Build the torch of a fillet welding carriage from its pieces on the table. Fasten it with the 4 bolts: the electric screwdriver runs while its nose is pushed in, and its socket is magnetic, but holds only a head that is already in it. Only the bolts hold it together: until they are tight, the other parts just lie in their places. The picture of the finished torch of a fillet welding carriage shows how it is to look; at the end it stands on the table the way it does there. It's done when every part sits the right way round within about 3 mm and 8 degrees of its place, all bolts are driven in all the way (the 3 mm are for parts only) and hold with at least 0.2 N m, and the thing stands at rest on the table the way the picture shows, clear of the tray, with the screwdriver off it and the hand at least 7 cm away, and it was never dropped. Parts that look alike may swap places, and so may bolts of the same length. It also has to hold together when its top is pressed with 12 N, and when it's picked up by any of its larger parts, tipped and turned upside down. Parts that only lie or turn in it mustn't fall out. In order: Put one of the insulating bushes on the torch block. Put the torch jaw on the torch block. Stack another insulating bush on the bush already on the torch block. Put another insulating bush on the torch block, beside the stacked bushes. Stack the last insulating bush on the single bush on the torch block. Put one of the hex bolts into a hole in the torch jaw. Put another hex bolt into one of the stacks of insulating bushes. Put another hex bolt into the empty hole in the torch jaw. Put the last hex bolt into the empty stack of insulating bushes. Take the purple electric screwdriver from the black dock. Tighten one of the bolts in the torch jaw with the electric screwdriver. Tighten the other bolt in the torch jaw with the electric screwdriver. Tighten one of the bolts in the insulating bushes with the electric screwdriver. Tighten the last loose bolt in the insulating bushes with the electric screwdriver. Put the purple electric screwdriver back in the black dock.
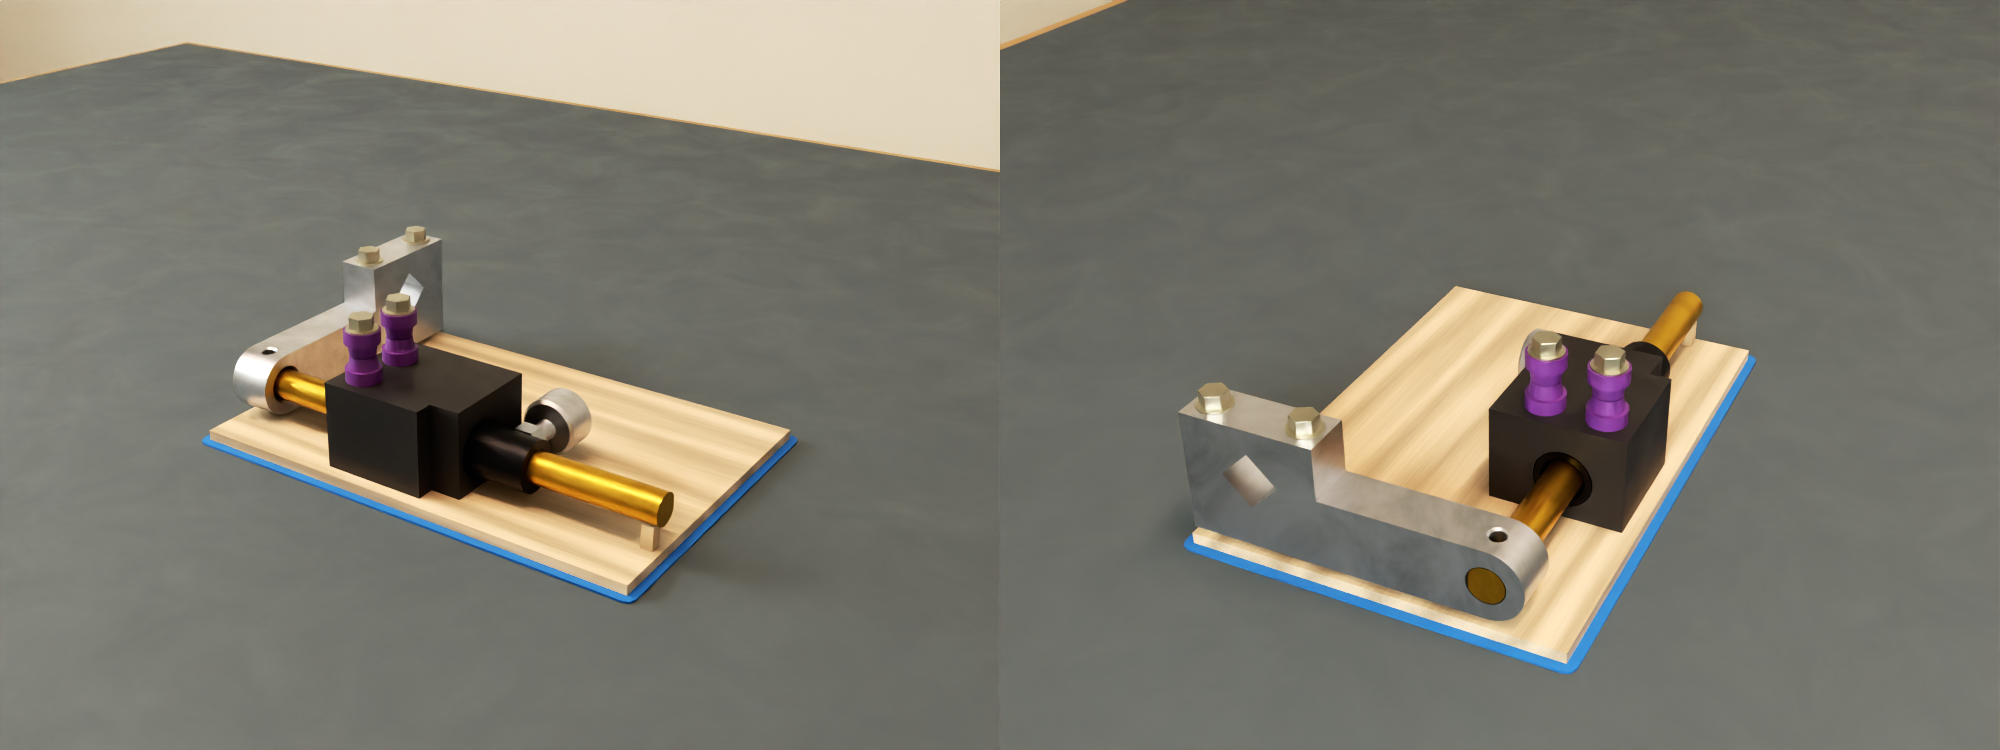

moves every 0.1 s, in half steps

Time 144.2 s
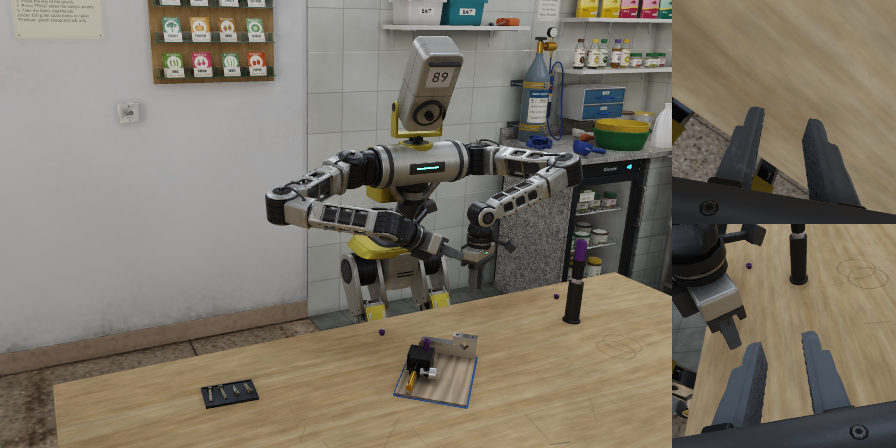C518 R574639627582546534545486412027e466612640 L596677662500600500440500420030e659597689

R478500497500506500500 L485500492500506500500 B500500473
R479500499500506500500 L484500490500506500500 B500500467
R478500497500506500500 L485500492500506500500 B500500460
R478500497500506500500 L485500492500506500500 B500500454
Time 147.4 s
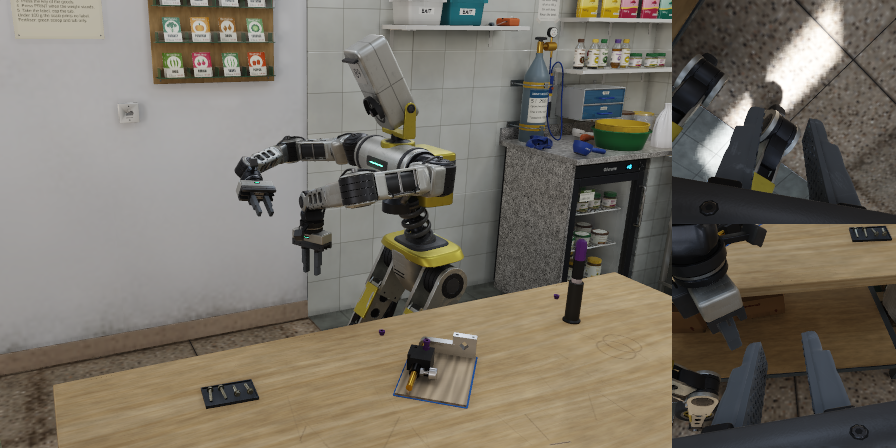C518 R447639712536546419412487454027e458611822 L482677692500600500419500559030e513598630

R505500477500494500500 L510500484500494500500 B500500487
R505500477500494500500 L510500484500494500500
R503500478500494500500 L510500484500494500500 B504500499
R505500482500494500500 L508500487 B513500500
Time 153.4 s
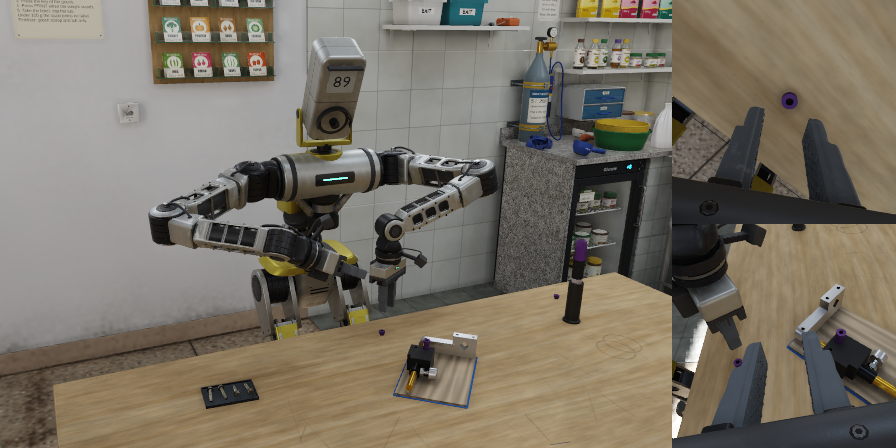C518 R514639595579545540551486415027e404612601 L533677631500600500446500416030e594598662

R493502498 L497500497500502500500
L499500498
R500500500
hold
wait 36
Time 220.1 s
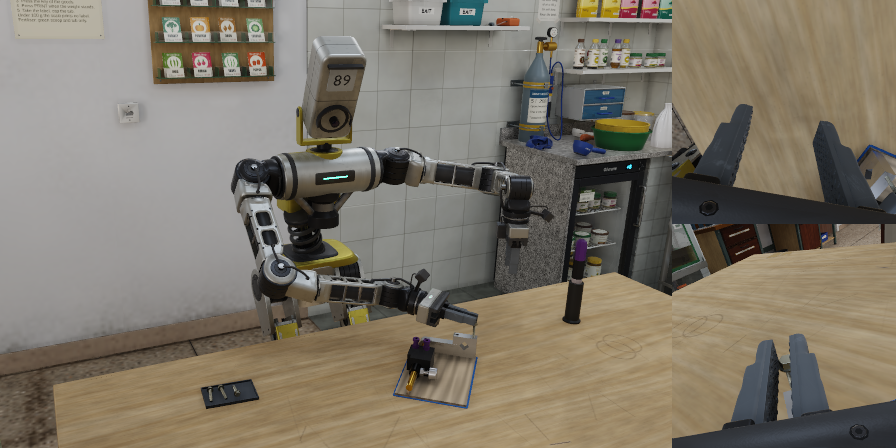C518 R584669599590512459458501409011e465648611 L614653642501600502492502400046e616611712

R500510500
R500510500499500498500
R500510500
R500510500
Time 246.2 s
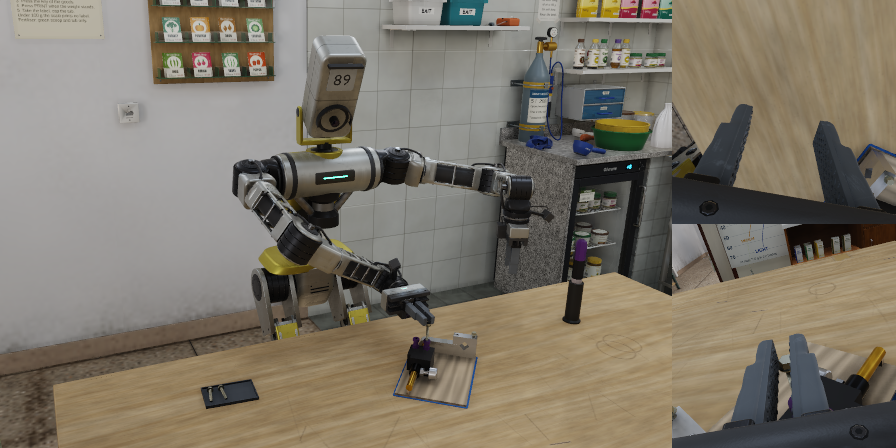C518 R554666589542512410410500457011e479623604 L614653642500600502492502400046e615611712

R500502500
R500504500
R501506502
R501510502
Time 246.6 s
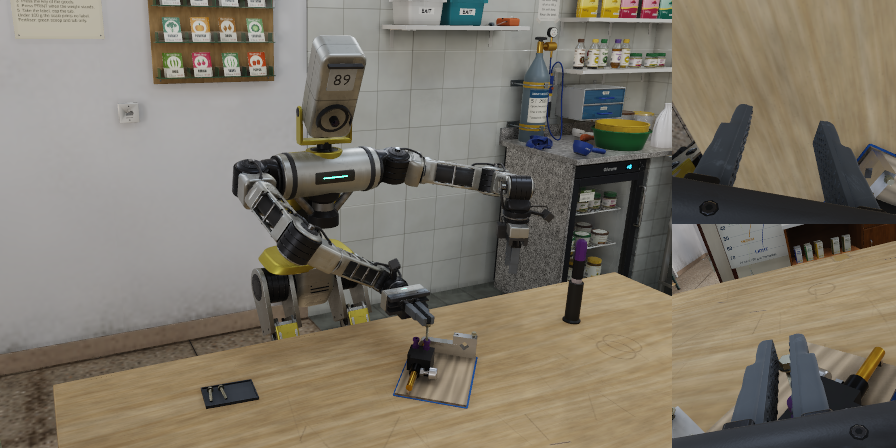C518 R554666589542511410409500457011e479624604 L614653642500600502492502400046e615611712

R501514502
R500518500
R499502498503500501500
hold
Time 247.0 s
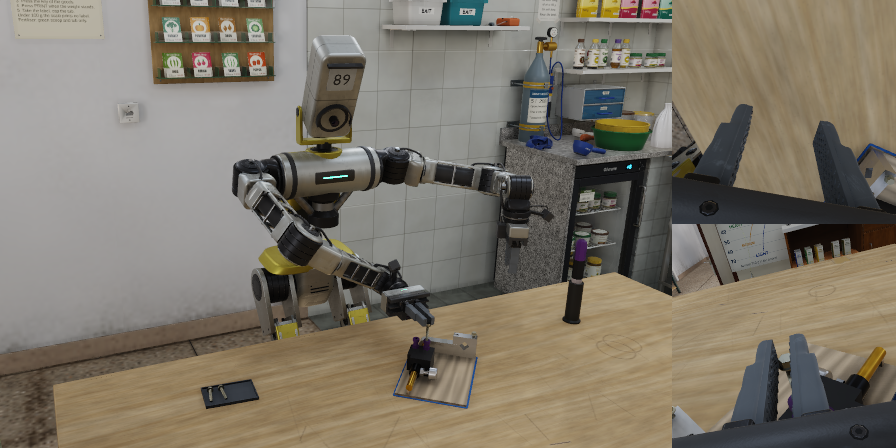C518 R554666589542510410409500457011e479624604 L614653642500600502492502400046e615611712

R500500500
hold
hold
hold
hold
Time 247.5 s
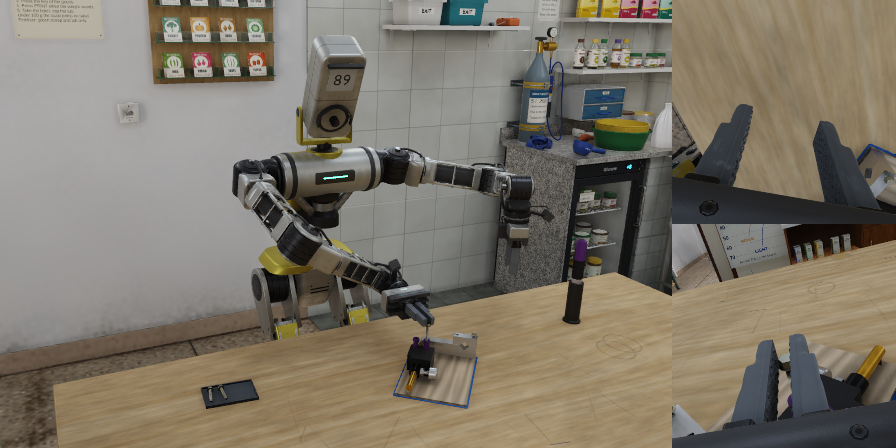C518 R554666589542511410409500457011e479624604 L614653642500600502492502400046e615611712

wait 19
R500498500
R500498500501500502500
hold
R500502500
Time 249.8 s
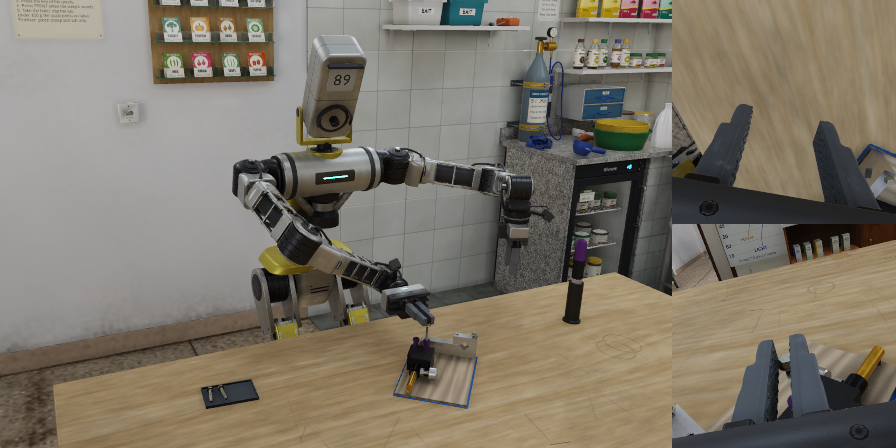C518 R554666589542512410409499458011e479624604 L614653642500600502492502400046e615611712

R500504500
R500506500
R501508502
R501512502
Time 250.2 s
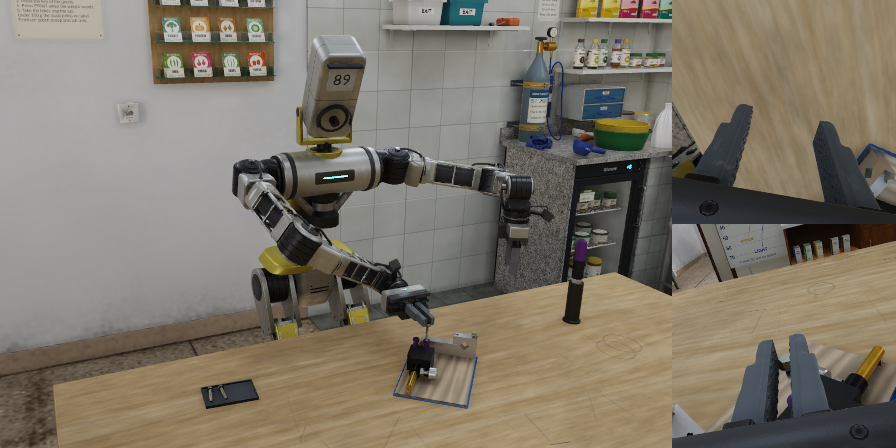C518 R554666589542511410409499458011e479624604 L614653642500600502492502400046e615611712

R500500500500500500500
R501490497500500500500
hold
hold
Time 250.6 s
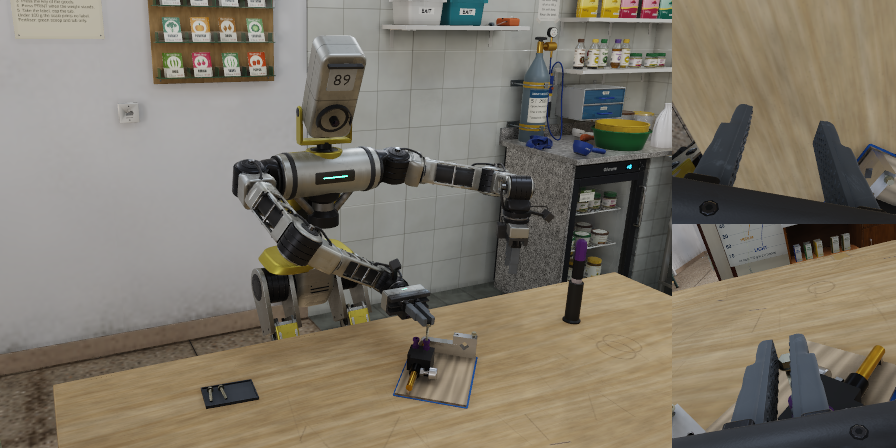C518 R554666589542512410409499458011e479624604 L614653642500600502492502400046e615611712

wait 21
R498500501499500498500
R498498501
R498500501
R498500501
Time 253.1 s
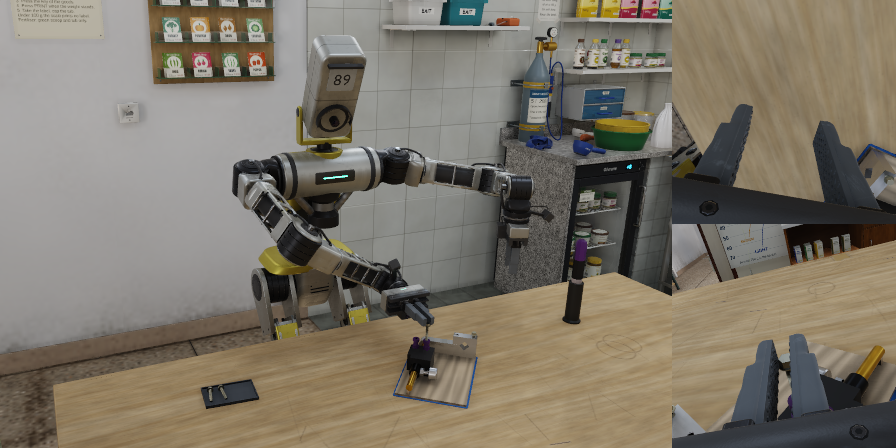C518 R554666589542511410409500458011e479624604 L614653642500600502492502400046e615611712

R498504501
R501506502
R503506501499500498500
R503508501
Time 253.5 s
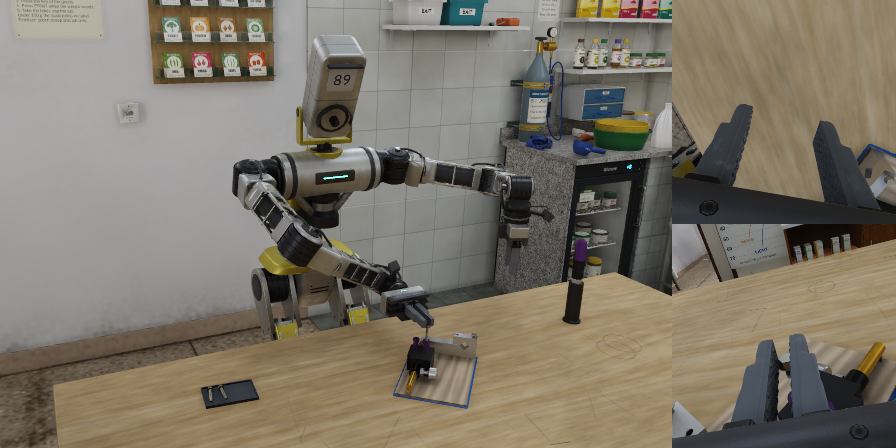C518 R554667590542511410409501458011e479625604 L614653642500600502492502400046e615611712

R503508501
R501508502
R500510500
R500510500
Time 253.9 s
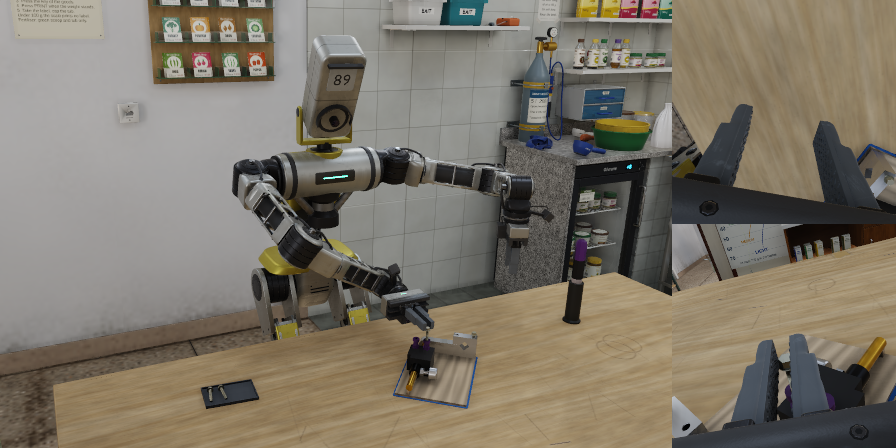C518 R554669590542511410409501458011e479626605 L614653642500600502492502400046e615611712

R500510500
R500510500
R500510500
R500510500
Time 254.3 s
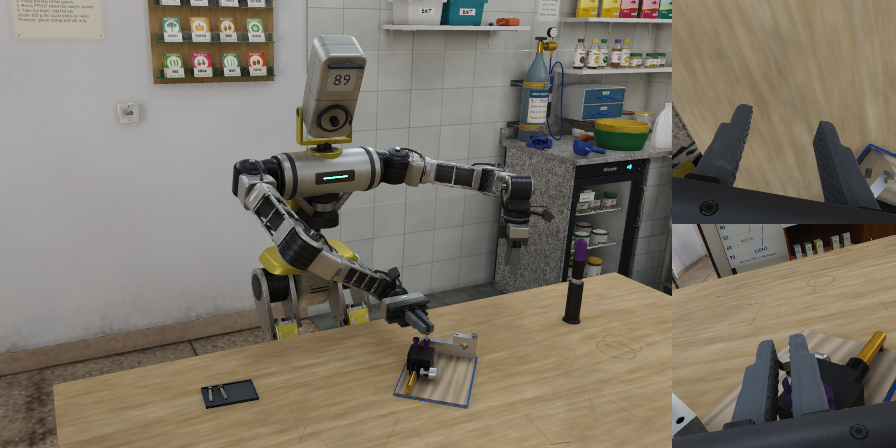C518 R554671590542511410409500458011e479628606 L614653642500600502492502400046e615611712

R500510500
R500510500
R500508500
R500506500
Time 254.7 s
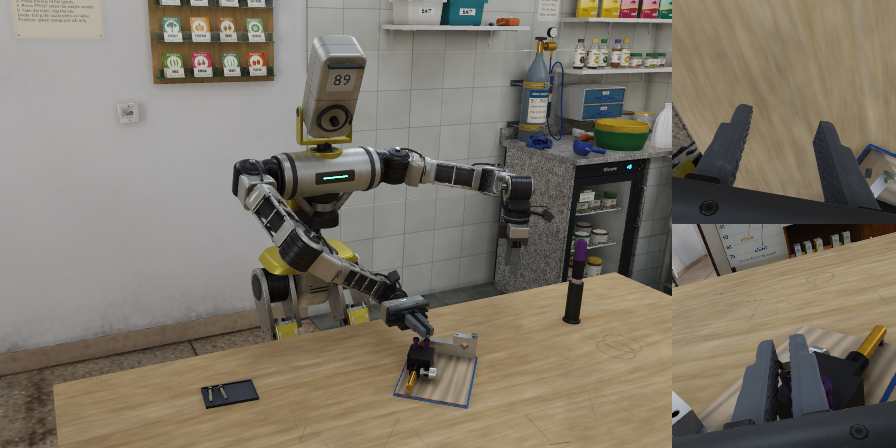C518 R554673590542511410409501458011e479629606 L614653642500600502492502400046e615611712

hold
hold
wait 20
R500500500500500500515
R500500500500500500508
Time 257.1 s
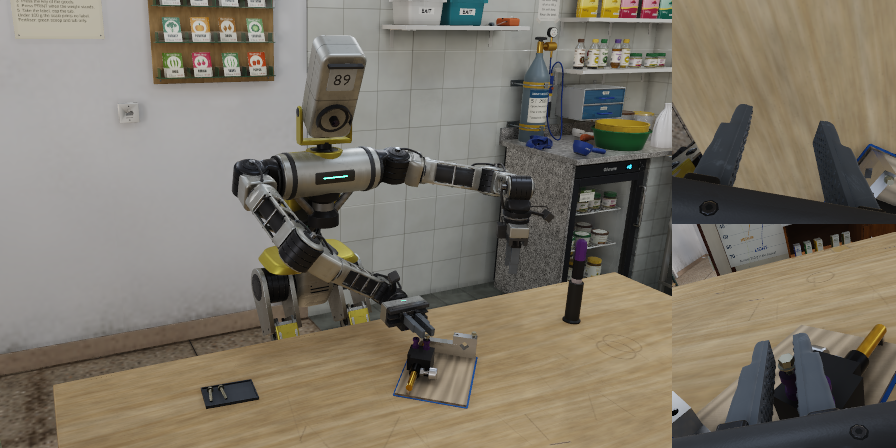C518 R554674590542511410409501458026e479629606 L614653642500600502492502400046e615611712

hold
hold
hold
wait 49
R499496503
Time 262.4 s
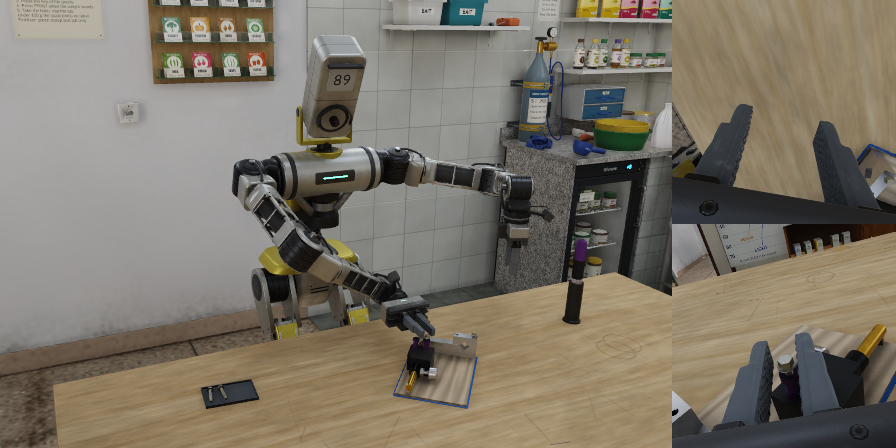C518 R554674590542511410409501458019e479629606 L614653642500600502492502400046e615611712

R497490505
R492482507502500499500
R486476509505500496500
R473478507515502489500
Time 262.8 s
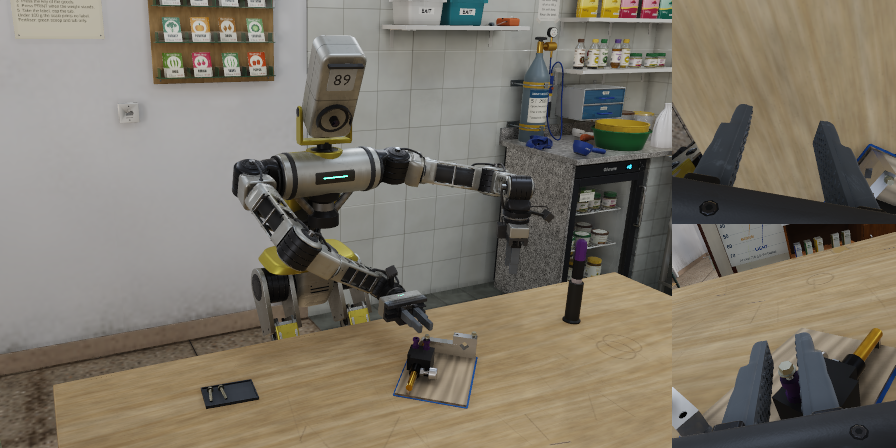C518 R553671591542511410410501457019e478627605 L614653642500600502492502400046e615611712

R460484500523506482500
R447494492533508472500
R436504483541512465500
R430510479544516462500e413504474
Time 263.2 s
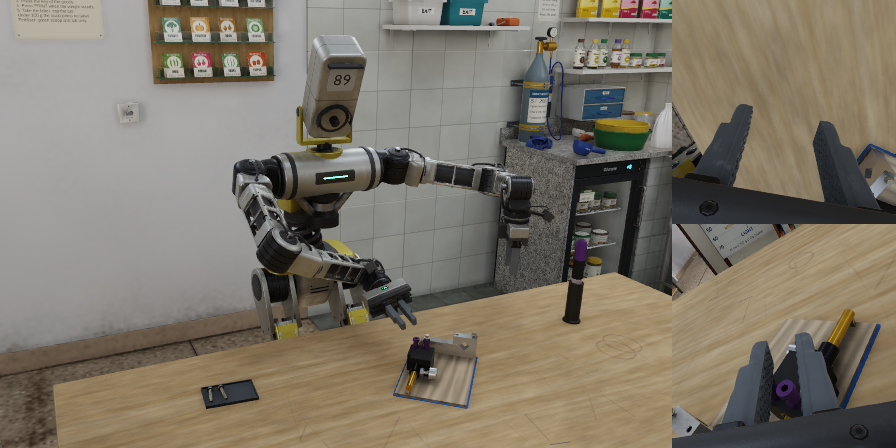C518 R541668590541525412410530467019e464627599 L614653642500600502492502400046e615611712

R427514478546518462500
R426516480547520464500
R424516479547522464500
R425514478547526464500
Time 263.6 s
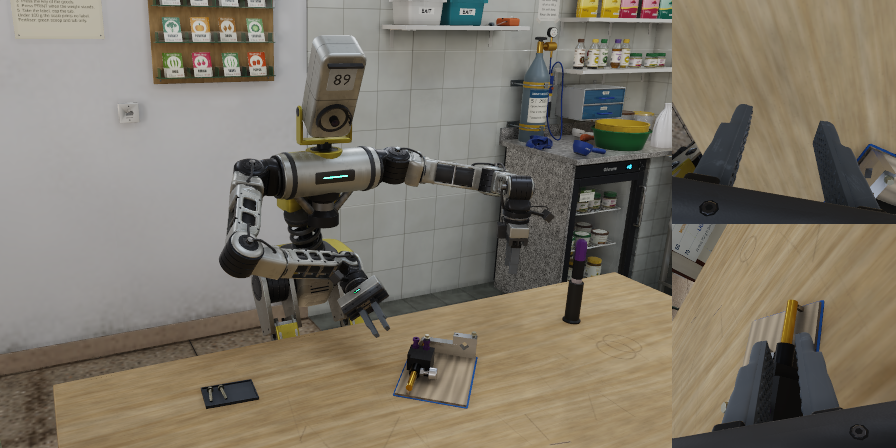C518 R525672585538545419421561496019e443629596 L614653642500600502492502400046e615611712

R427512478546530466500
R428512479544532469500e415490509
R428512479545534470500
R428510479543536471500
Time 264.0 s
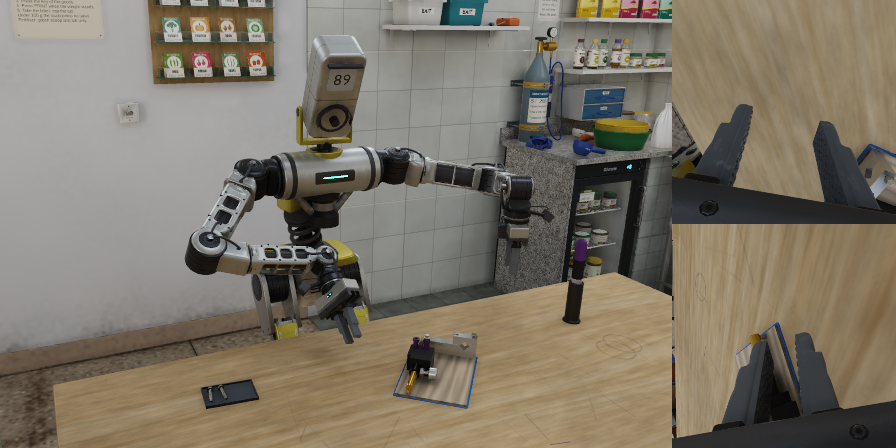C518 R509674580533562429443573537019e423627598 L614653642500600502492502400046e615611712

R428512479542538474500
R426514480542540476500
R426512480542542476500
R424512479539544479500
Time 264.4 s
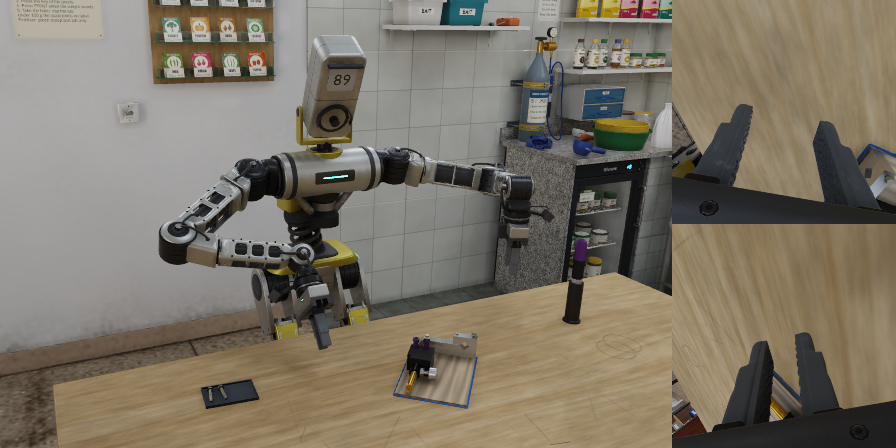C518 R493677576527577443474564573019e406623603 L614653642500600502492502400046e615611712

R421514478538546481500
R422514479539548483500
R422510481537550486500
R425510483536552488500
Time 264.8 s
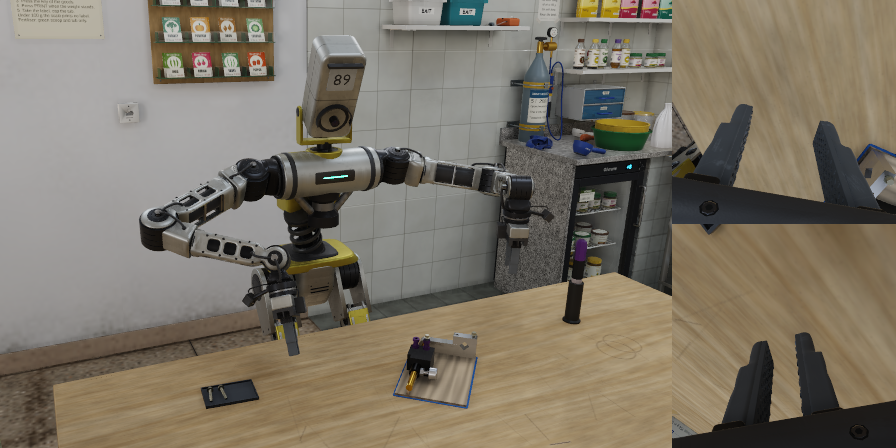C518 R475679572520588458512541591019e395617610 L614653642500600502492502400046e615611712

R426510480535552491500
R426510480534554493500
R425510483532554496500
R425508485531556498500
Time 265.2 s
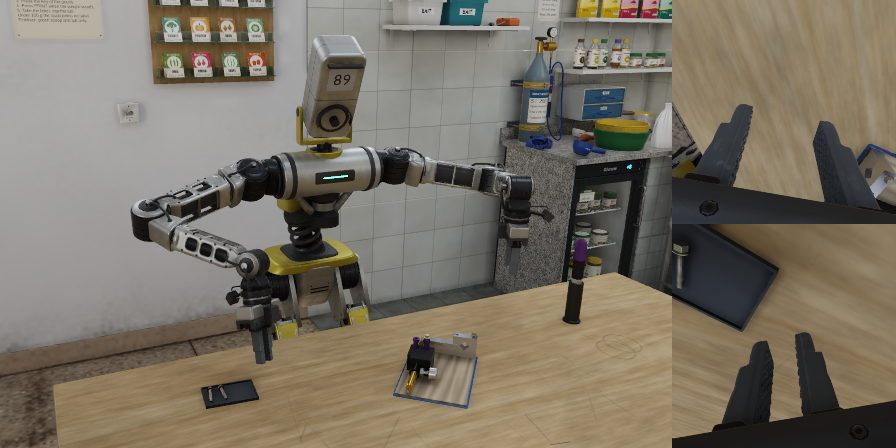C518 R459681568512596475550516585019e390613613 L614653642500600502492502400046e615611712

R425506485530556501500
R427508482528554503500e496488501
R429512483525552505500
R443516485519544506500
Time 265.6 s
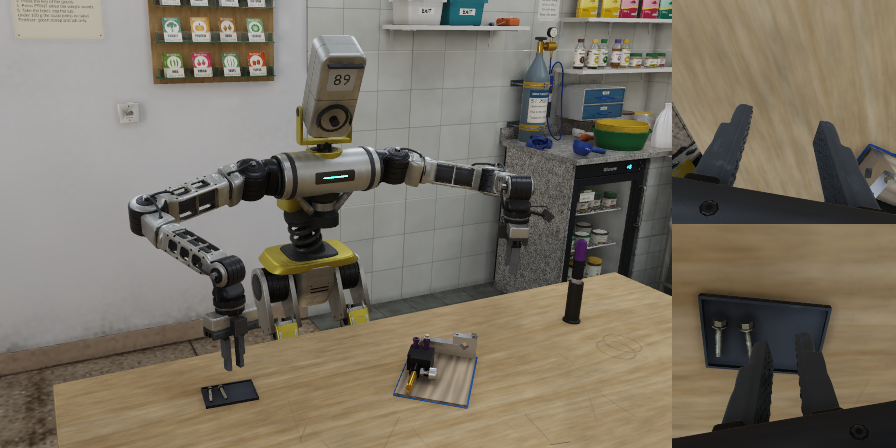C518 R443683564504600493581501558019e388611614 L614653642500600502492502400046e615611712

R457520491515532506500
R475522495509518503500
R489520497503510503500
R496516499501504502500
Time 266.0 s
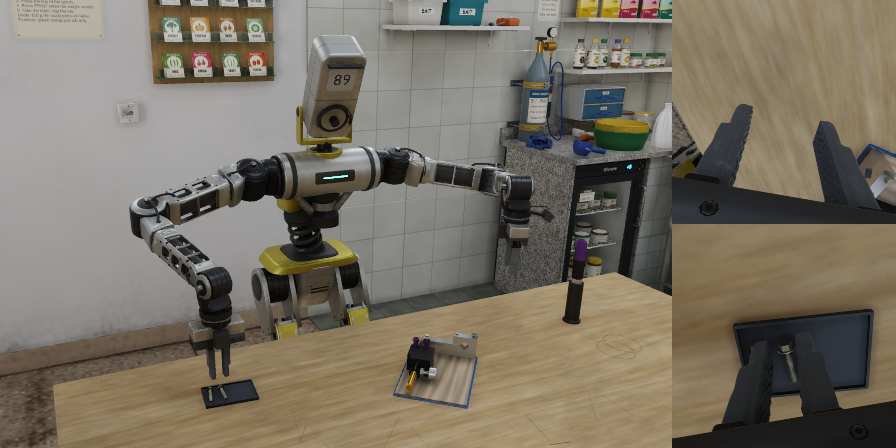C518 R436688563501600500590499544019e389613613 L614653642500600502492502400046e615611712

R500512500
R500508500
R500502500
hold
hold
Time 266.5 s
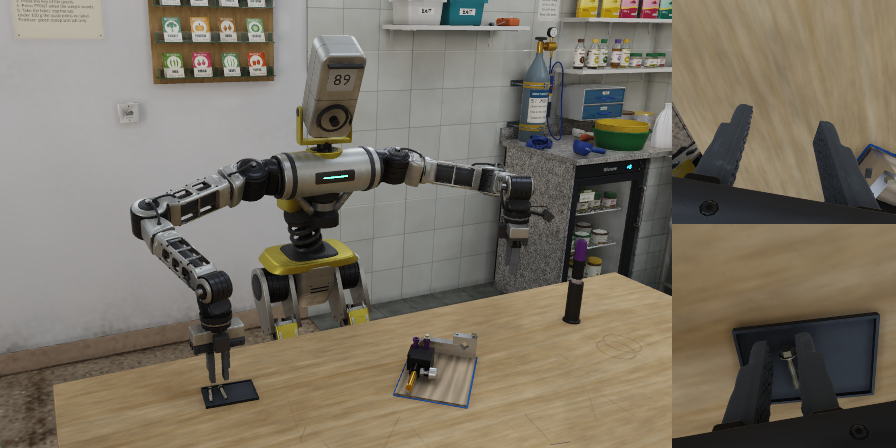C518 R436690563500600500590500544019e390613613 L614653642500600502492502400046e615611712

R500500500
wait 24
R502506499
R502512499
R502516499
R500518500
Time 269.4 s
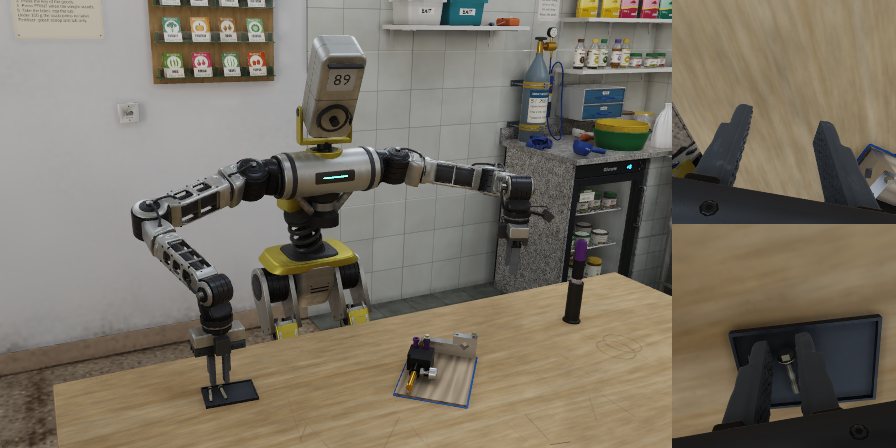C518 R437692563500600500590500544019e390614613 L614653642500600502492502400046e615611712

R500514500
R501508502
hold
hold
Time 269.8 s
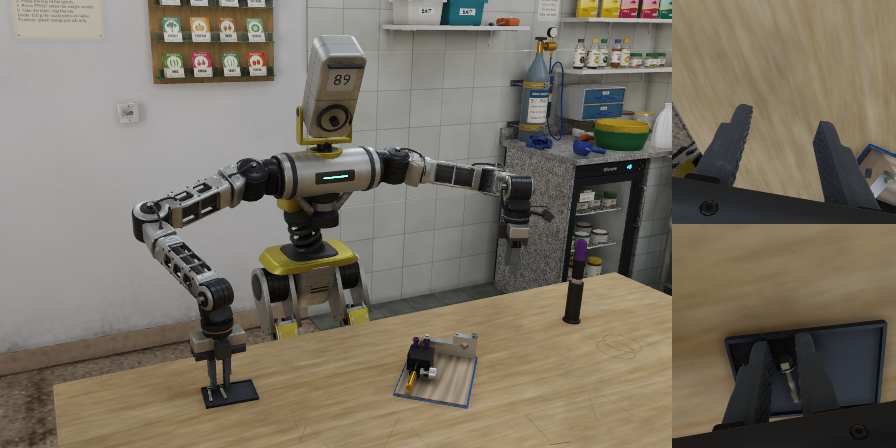C518 R437694563500600500590500544019e391615613 L614653642500600502492502400046e615611712

R500500500500500500482
hold
hold
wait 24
R500494500
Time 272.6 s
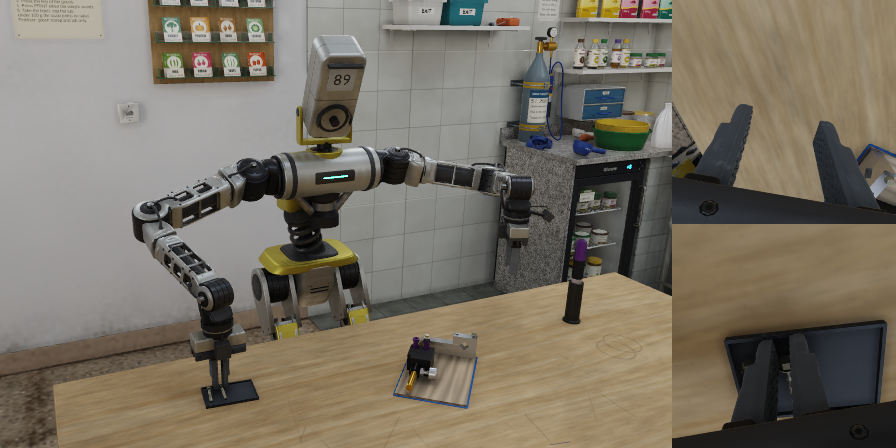C518 R437694563500600500590500544011e391615613 L614653642500600502492502400046e615611712

R500488500
R504480501497496499500
R511472503497490497500
R529468505492480496500
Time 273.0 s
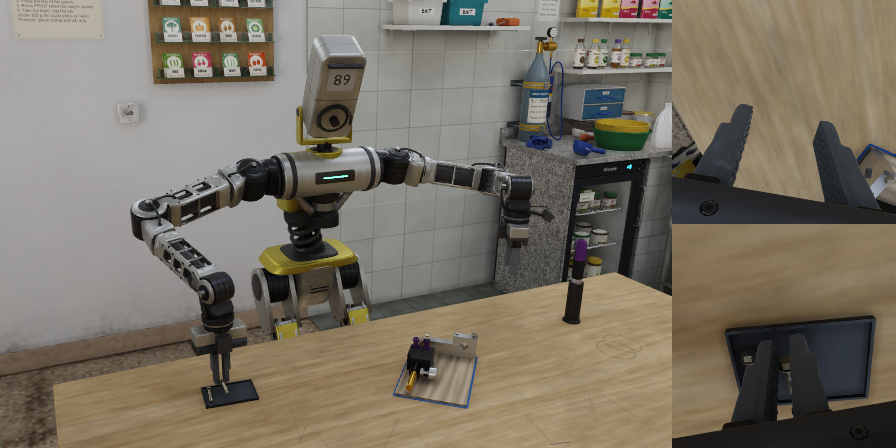C518 R438690563501600499588499547011e390613613 L614653642500600502492502400046e615611712

R547470510489470493500
R562476515483458493500
R574482520479448492500
R579488522477444493500
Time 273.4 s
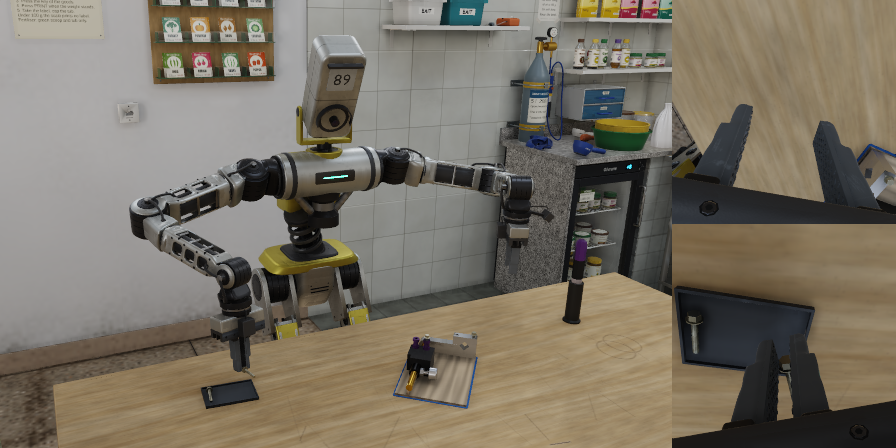C518 R451684566508599488570503571011e389613614 L614653642500600502492502400046e615611712

R579490522475444494500
R581488522472444497500
R581484522470444497500e518506484
R583484523468446500500
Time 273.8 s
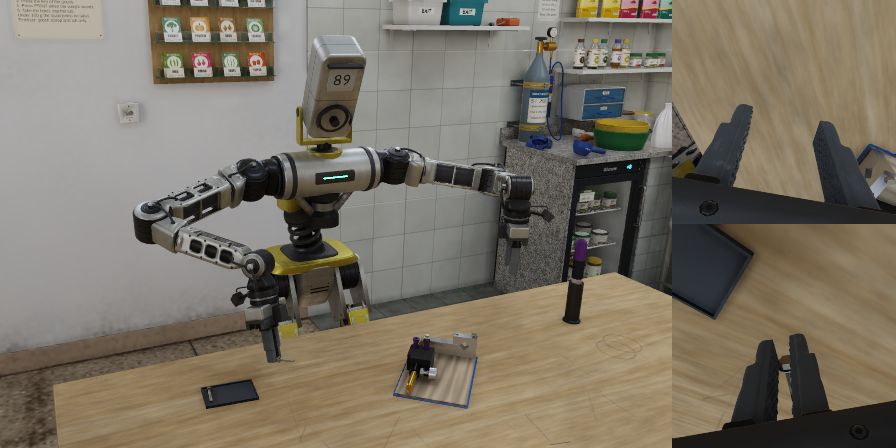C518 R466682570518595475539516590011e392615611 L614653642500600502492502400046e615612712

R583482523467448502500
R583484523466448505500
R583486521465450507500
R585484521463452510500
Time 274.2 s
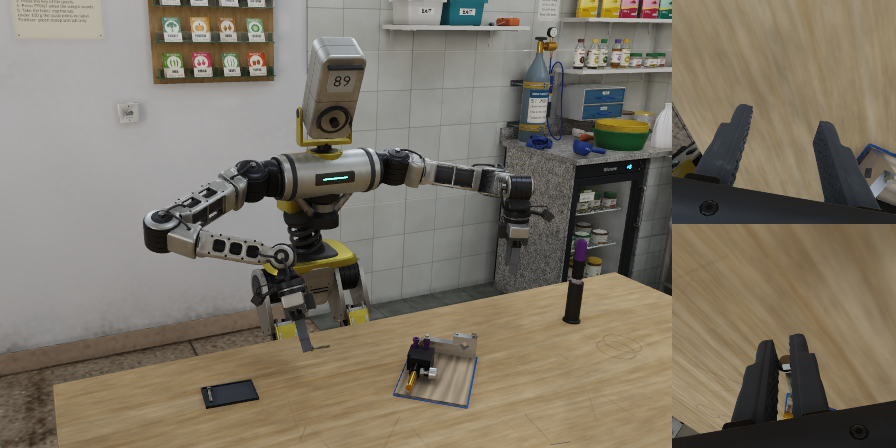C518 R487678576529587459496544590011e400619606 L614653642500600502492502400046e615612712

R583482523461452511500
R583480523460454513500
R583480523458456514500
R582484526459458516500
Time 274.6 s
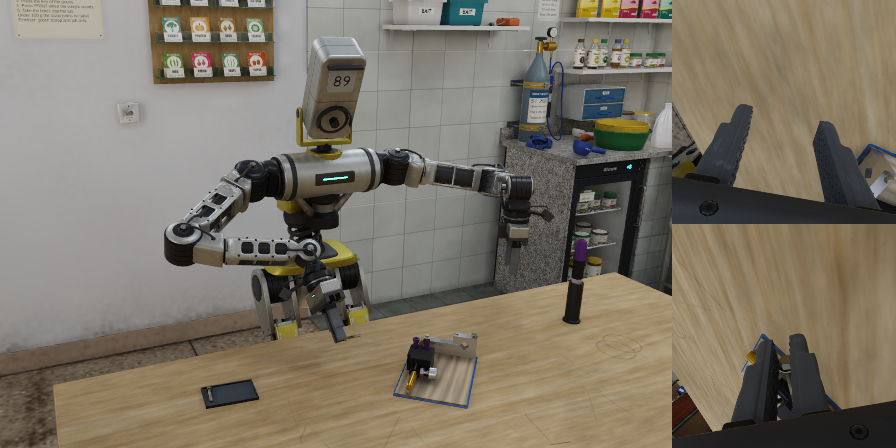C518 R506674581538575446462566565011e414624600 L614653642500600502492502400046e615612712

R580486526458458518500e579510478
R581486524456460521500
R581484524454464521500
R581484524454466521500
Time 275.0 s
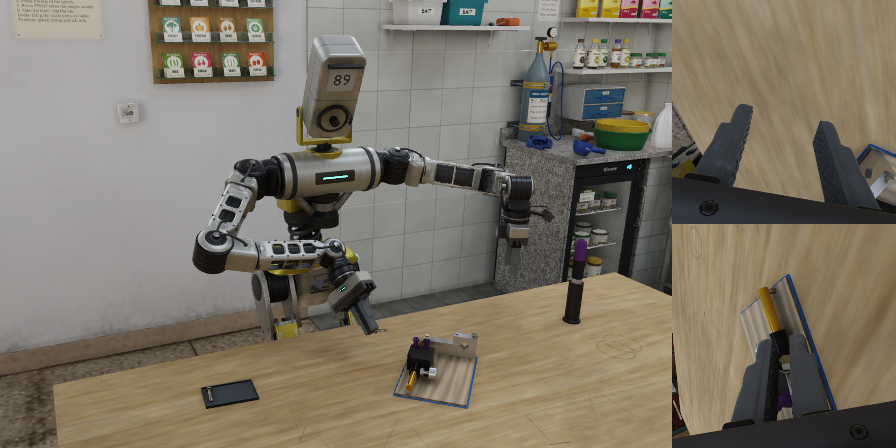C518 R521671586544564437439573532011e432627595 L614653642500600502492502400046e615611712

R583484521452466522500
R583482521451468524500
R581480524452472526500e600482503
R580480526451476529500
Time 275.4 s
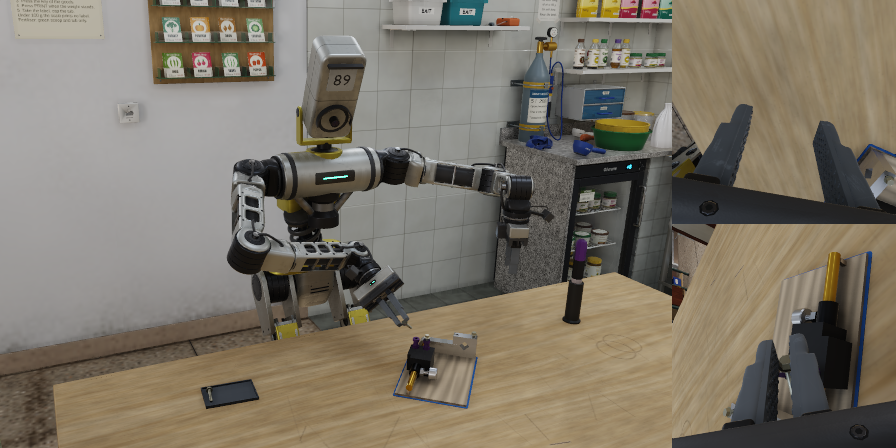C518 R542666591551546427423561484011e453625595 L614653642500600502492502400046e615611712

R581482524451476529500
R581482524451478529500
R580480526449482530500
R576484528451484529500
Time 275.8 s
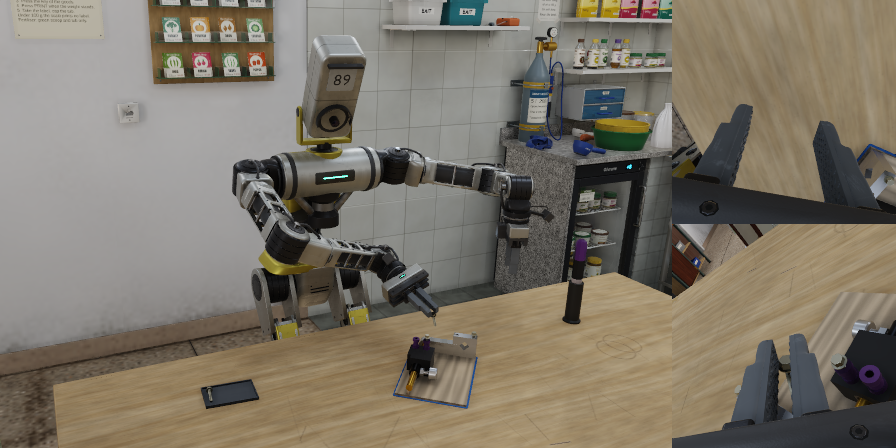C518 R560662597555528421417530453011e475621601 L614653642500600502492502400046e615611712

R571490525454486528500
R559500520461490523500
R545510515471494516500
R524520509482498510500
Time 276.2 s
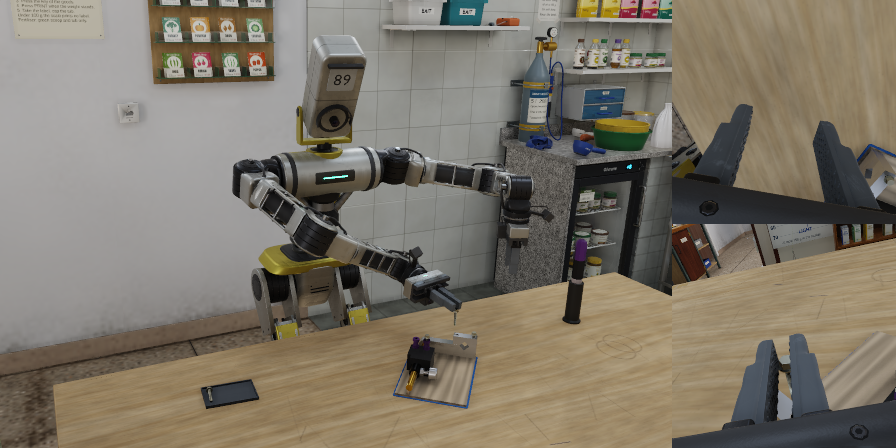C518 R572662601557515419418502443011e489621610 L614653642500600502492502400046e615611712

R510526505491498505500e505528515
R503524501
R499516498
R500508500
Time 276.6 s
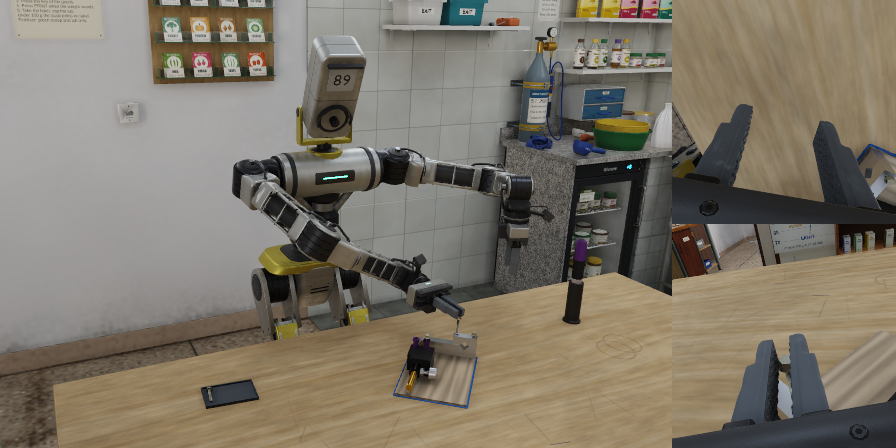C518 R575667602557512419419496442011e489625612 L614653642500600502492502400046e615611712

hold
hold
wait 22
R500502500
R503504501499500498500
